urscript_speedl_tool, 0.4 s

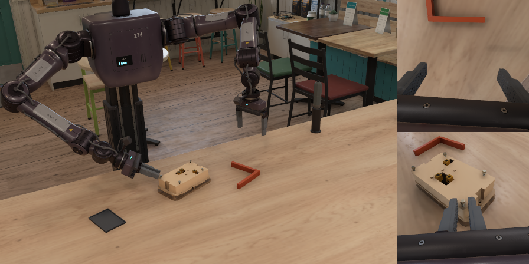R -199 830 1496, 89 46 -1, -1 -1 -100, 15. L 168 750 1680, 1 100 0, -71 0 71, 109. Base. Camera 1662, -2 41 91, 100 5 0

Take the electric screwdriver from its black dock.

speedl(in_tool([0.056, 0.000, -0.074, 0.00, 0.00, 0.00]), a=5) # right
rq_move(219) # right
speedl(in_tool([0.000, 0.000, 0.000, 0.00, 0.00, 0.00]), a=5) # left
rq_move(3) # left
set_base([0.000, 0.000, 0.000])
